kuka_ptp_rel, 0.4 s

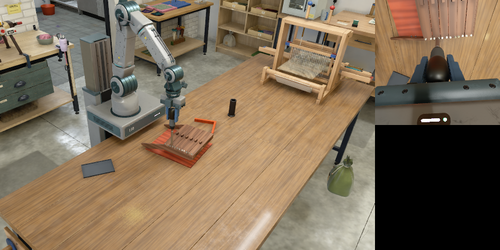R joints 2 4 1 129 -4 46 -97, 412 -22 1002, 3 -5 -100, 99 14 3, 34. Torso joints 506. Base. Camera 1274 -1060 1863, -50 67 -55, 78 62 4

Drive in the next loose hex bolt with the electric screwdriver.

PTP_REL {A1 -0.92, A2 -0.38, A3 0.55, A4 0.71, A5 -1.97, A6 -1.27, A7 2.97}
GRIP(24.3)
